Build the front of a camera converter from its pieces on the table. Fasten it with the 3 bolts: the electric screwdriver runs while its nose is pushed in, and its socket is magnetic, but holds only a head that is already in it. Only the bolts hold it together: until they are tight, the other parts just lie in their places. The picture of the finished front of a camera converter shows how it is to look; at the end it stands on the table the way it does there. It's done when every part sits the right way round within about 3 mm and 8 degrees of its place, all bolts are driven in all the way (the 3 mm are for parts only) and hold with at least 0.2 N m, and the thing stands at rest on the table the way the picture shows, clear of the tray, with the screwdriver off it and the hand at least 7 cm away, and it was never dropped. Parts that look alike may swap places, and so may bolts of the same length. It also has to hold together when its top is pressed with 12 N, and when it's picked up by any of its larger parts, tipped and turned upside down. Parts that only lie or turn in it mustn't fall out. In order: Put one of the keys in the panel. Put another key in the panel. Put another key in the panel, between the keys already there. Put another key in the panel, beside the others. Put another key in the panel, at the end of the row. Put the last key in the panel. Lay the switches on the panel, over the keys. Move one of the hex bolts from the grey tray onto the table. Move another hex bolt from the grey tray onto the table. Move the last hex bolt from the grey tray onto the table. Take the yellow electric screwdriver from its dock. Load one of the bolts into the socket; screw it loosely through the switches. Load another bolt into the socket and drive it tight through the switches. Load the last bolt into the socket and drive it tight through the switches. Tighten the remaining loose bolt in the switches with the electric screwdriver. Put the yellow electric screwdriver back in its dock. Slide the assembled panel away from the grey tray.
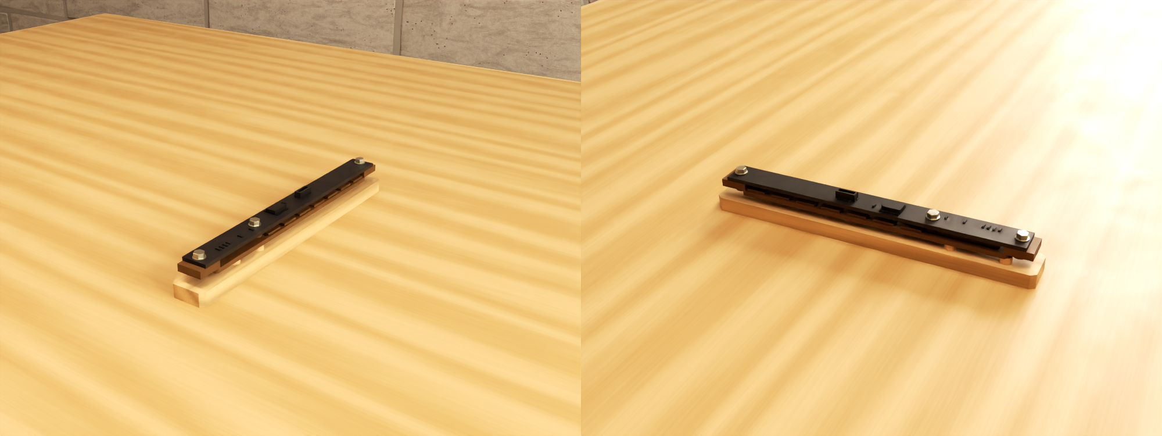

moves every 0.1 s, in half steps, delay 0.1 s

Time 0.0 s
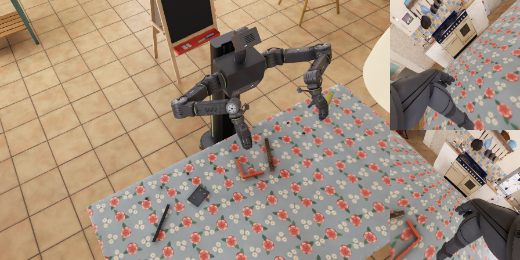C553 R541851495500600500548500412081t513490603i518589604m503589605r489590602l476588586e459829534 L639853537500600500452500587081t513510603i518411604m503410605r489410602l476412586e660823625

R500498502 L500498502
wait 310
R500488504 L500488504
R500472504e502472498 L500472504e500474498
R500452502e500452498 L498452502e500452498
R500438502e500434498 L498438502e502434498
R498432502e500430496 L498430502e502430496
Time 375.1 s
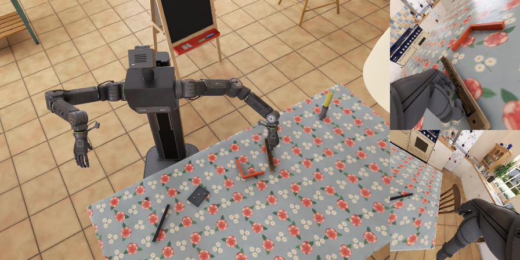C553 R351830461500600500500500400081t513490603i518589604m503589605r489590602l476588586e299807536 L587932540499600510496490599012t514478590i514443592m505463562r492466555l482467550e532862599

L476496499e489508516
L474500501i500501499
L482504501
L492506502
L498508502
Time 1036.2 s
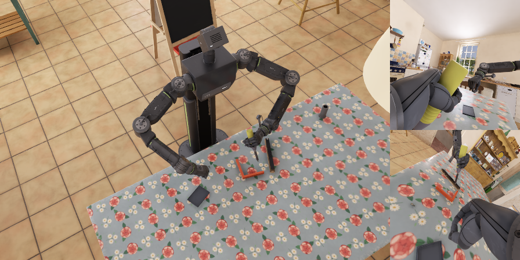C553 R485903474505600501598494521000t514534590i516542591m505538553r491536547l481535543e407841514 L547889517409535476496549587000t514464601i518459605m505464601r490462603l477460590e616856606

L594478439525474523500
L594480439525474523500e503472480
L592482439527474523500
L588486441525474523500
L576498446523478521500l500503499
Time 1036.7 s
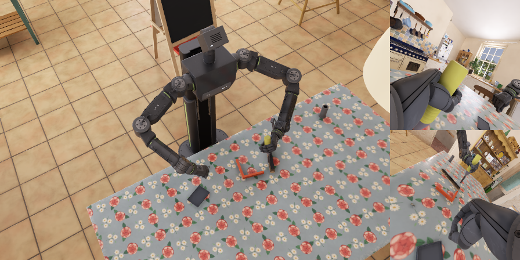C553 R485903474505600501598494521000t514534590i516542591m505538553r491536547l481535543e407841514 L567885503409524465472527592000t514464601i518459605m505464601r490462603l477460590e617850604

L560512454519482517500
L535524467512488508500
L515528480
L500522492
hold
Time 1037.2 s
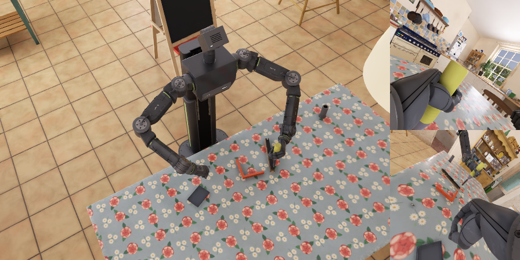C553 R485903474505600502598494521000t514534590i516542591m505538553r491536547l481535543e407841514 L577888494411519459461515591000t514464601i518459605m505464601r490462603l477461590e615849598

hold
hold
hold
L500498502502500500500
hold
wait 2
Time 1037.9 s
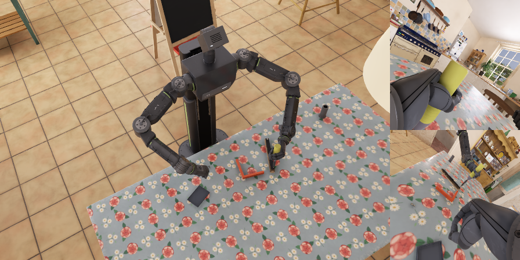C553 R485903474505600502598494521000t514534590i516542591m505538553r491536547l481535543e407841514 L577889493411519458460514591000t514464601i518459605m505464601r490462603l477461590e615850597

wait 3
R502502508
R507508516
R515518533
R526528553500500498500
R536538571 L500498504
R543546585500500496500
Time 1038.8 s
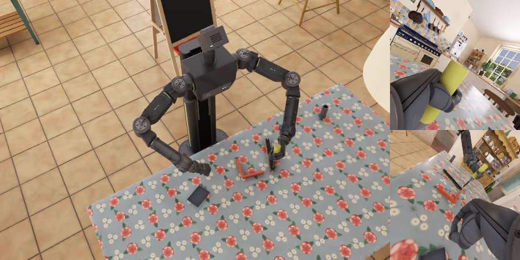C553 R489907481506600502598494521000t514534590i516542591m505538553r491536547l481535543e407842514 L577889493411519458460514591000t514464601i518459605m505464601r490462603l477461590e615850597

R549550592
R553552596500500496500e518520491
R555554598500500496500
R555554598500500494500
R559552588502504496500
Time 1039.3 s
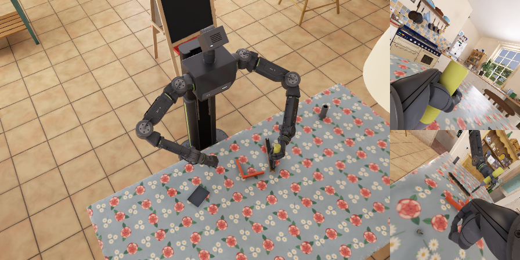C553 R500919500508600501597492521000t514534590i516542591m505538553r491536547l481535543e409846514 L577889494411519458460514591000t514464601i518459605m505464601r490462603l477461590e615850597

R574542568502512496500
R591530537500520496500
R606512499498528496500
R613502474498534496500
R615494462498538498500
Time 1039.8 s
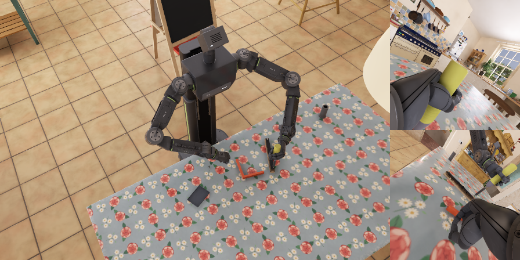C553 R519927510510599501599490509000t514534590i516542591m505538553r491536547l481535543e421856509 L577889494411519458460514591000t514464601i518459605m505464601r490462603l477461590e615850597

R613494458498540498500
R612492454498540498500
R612492454498540496500
R614490454498540496500e606536501
R614488454496540498500
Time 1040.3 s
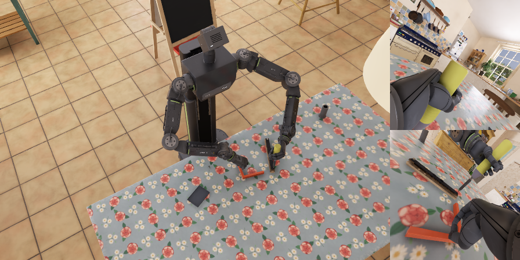C553 R545926500512599498597488480000t514534590i516542591m505538553r491536547l481535543e441867508 L577889494411519458460514591000t514464601i518459605m505464601r490462603l477461590e615850598

R614488456496538498500
R607490460496538498500
R599498463498536498500
R577510471498530498500
R547524480
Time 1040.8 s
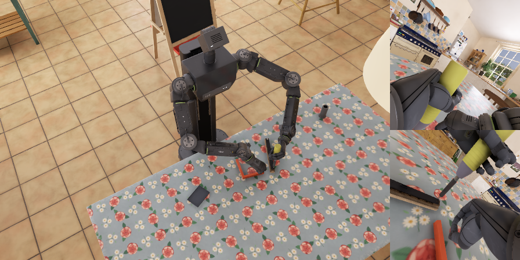C553 R569925490512599495588487454000t514534590i516542591m505538553r491536547l481535543e466873510 L577889494411519458460514591000t514464601i518459605m505464601r490462603l477461590e615851598

R518528491
R502518494
hold
R496500500
hold
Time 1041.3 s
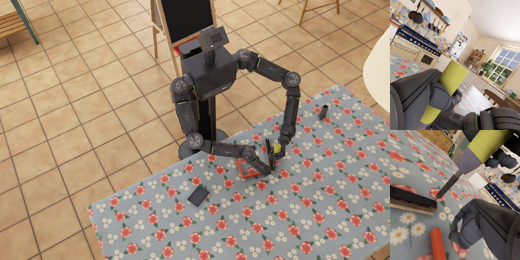C553 R573929488512599493585486450000t514534590i516542591m505538553r491536547l481535543e474875514 L577889494411519458460514591000t514464601i518459605m505464601r490462603l477461590e615851598

hold
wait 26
Li497526483
hold
hold
hold
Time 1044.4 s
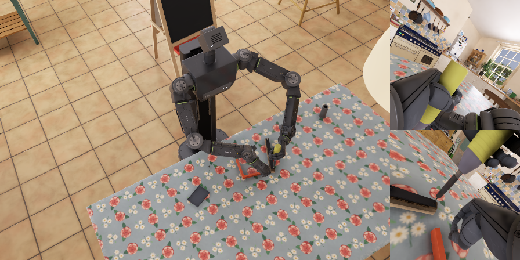C553 R573929488512599493585486450000t514534590i516542591m505538553r491536547l481535543e474875514 L577889494411519458460514591000t514464601i518460605m505464601r490462603l477461590e615851598

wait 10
Li497527482
hold
Li497526483
hold
hold
hold
hold
hold
hold
hold
hold
Li497527482
hold
hold
hold
hold
hold
hold
hold
hold
L494502500
L492506498502500500500
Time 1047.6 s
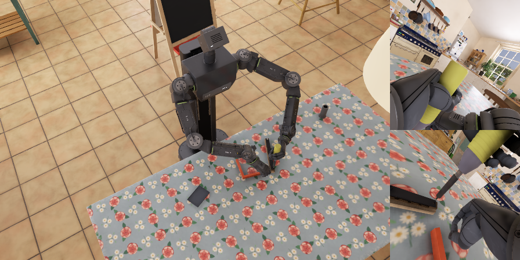C553 R573929488512599493585486450000t514534590i516542591m505538553r491536547l481535543e474875514 L577889494411519458460514591000t513464601i518460604m505464601r490462603l477461590e615851598

L492506496
hold
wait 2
R498498502
hold
L498498502
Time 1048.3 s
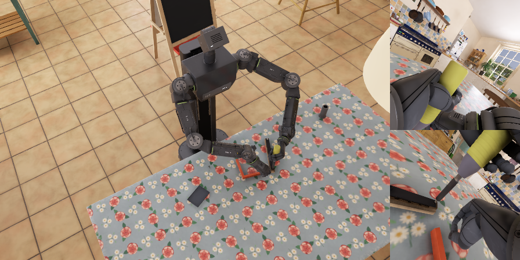C553 R573929488512599493585486450000t514534590i516542591m505538553r491536547l481535543e474875514 L577890493411518458460513591000t513464601i518460604m505464601r490462603l477461590e614852597

hold
hold
hold
hold
hold
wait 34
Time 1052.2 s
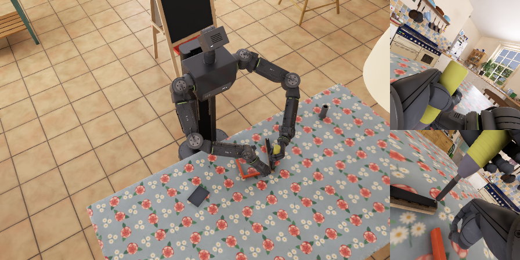C553 R573929488512599493585486450000t514534590i516542591m505538553r491536547l481535543e474875514 L577891493411519458460513591000t513464601i518460604m505464601r490462603l477461590e614852597

hold
hold
hold
hold
hold
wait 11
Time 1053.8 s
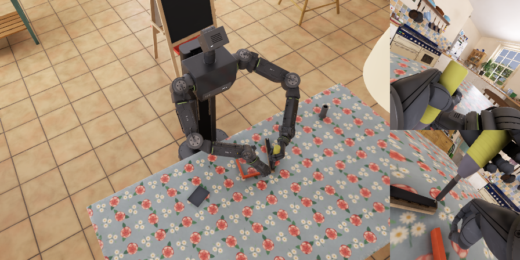C553 R573929488512599493585486450000t514534590i516542591m505538553r491536547l481535543e474875514 L577891493411519458460513591000t513464601i518460604m505464601r490462603l477461590e614852597

hold
hold
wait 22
L498498504
hold
L498500504
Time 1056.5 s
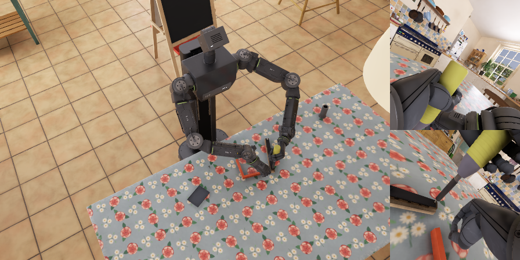C553 R573929488512599493585486450000t514534590i516542591m505538553r491536547l481535543e474875514 L577891493411519458460513591000t513464601i518460604m505464601r490462603l477461590e614852597

hold
L498502502
hold
L498502502
L498502502
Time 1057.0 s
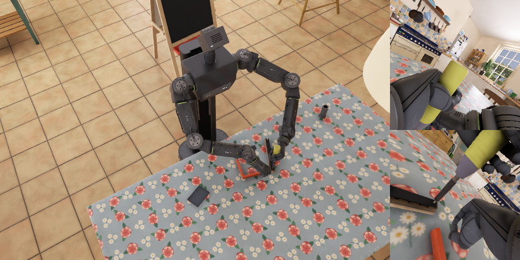C553 R573929488512599493585486450000t514534590i516542591m505538553r491536547l481535543e474875514 L577891493411518458460513591000t513464601i518460604m505464601r490462603l477461590e614852597

L496504502
L496506502
hold
hold
L500502502
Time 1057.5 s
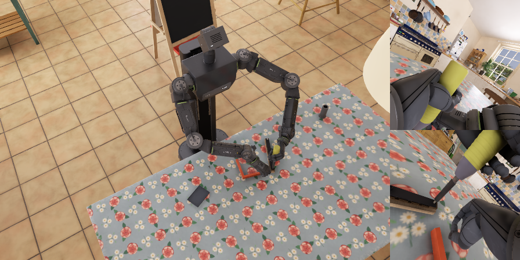C553 R573929488512599493585486450000t514534590i516542591m505538553r491536547l481535543e474875514 L576892493411519459460513591000t514464601i518460604m505464601r490462603l477461590e614852597

hold
hold
hold
hold
hold
hold
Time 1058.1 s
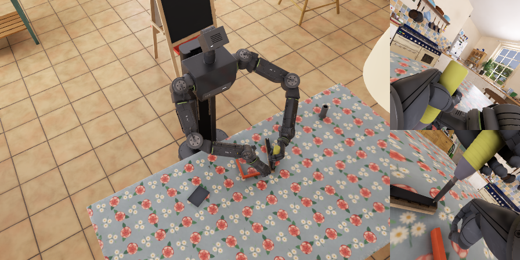C553 R573929488512599493585486450000t514534590i516542591m505538553r491536547l481535543e474875514 L577892493411519459460513591000t513464601i518460604m505464601r490462603l477461590e614852597

hold
hold
hold
hold
hold
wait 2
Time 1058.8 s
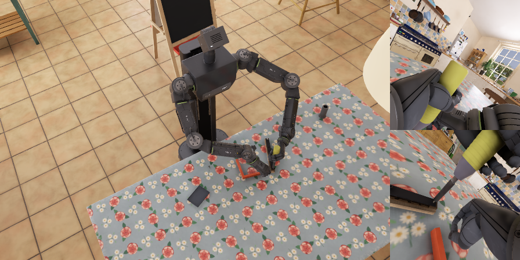C553 R573929488512599493585486450000t514534590i516542591m505538553r491536547l481535543e474875514 L577892493411519458460513591000t513464601i518460604m505464601r490462603l477461590e614852597

Ll499502499
hold
hold
Ll499502500
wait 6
Ll500503499
hold
hold
hold
hold
L496498502
L494496502
L494498500
L496500500
L496502502
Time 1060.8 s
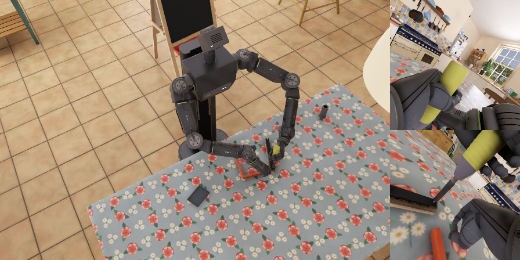C553 R573929488512599493585486450000t514534590i516542591m505538553r491536547l481535543e474875514 L576892493411519458460513591000t513464601i518460604m505464601r490462603l477460591e614852597

L498504502
L498506502
L498508502
L498512502
L496512502
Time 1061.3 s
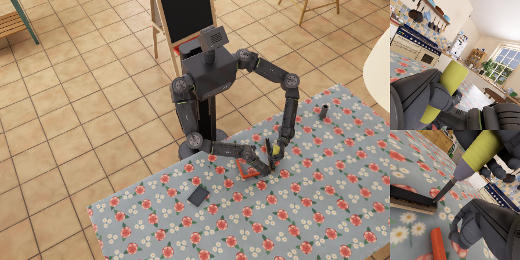C553 R573929488512599493585486450000t514534590i516542591m505538553r491536547l481535543e474875514 L576893493411519459461513591000t513464601i518460604m505464601r490462603l477460591e614853596

L496508500
hold
hold
L498504502
hold
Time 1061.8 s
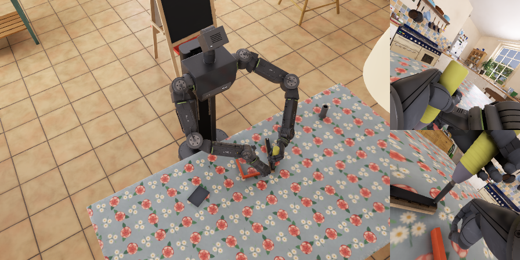C553 R573929488512599493585486450000t514534590i516542591m505538553r491536547l481535543e474875514 L576894493411520458460513591000t513464601i518460604m505464601r490462603l477460591e613853596

Li497525484l500503499
hold
hold
Li497526483
Ll501505498
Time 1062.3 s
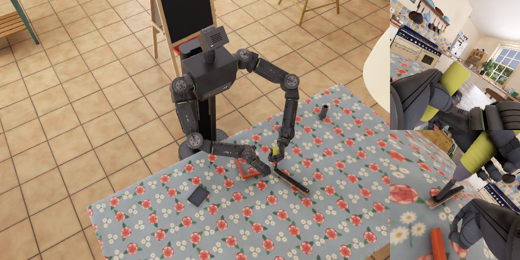C553 R573929488512599493585486450000t514534590i516542591m505538553r491536547l481535543e474875514 L577894493411520458460515591000t513464601i518460604m505465601r490462603l476458591e613854596

Li497525484
hold
hold
hold
hold
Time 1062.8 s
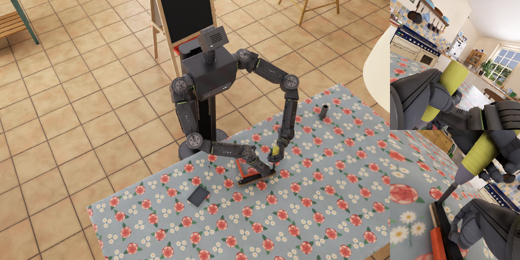C553 R573929488512599493585486450000t514534590i516542591m505538553r491536547l481535543e474875514 L576894493411519458461515591000t513464601i518460604m505465601r490462603l477458591e613854596

hold
hold
hold
hold
hold
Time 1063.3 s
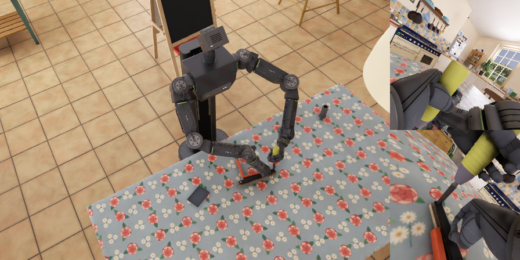C553 R573929488512599493585486450000t514534590i516542591m505538553r491536547l481535543e474875514 L576894493411519458461515591000t513464601i518460604m505465601r490462603l477458591e613854596

hold
hold
hold
hold
hold
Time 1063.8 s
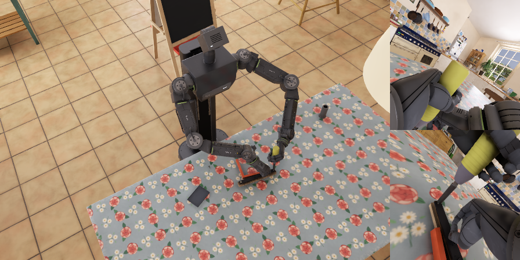C553 R573929488512599493585486450000t514534590i516542591m505538553r491536547l481535543e474875514 L576894493411519458461515591000t513464601i518460604m505465601r490462603l477458591e613854596

hold
hold
hold
hold
hold
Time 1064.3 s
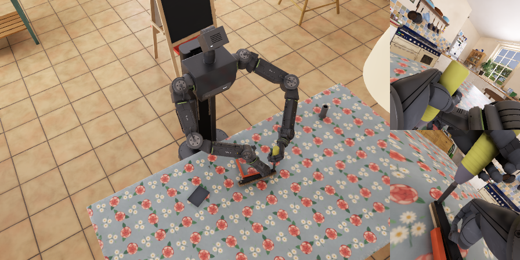C553 R573929488512599493585486450000t514534590i516542591m505538553r491536547l481535543e474875514 L576894493411519458461515591000t513464601i518460604m505465601r490462603l477458591e613854596

hold
hold
hold
hold
hold
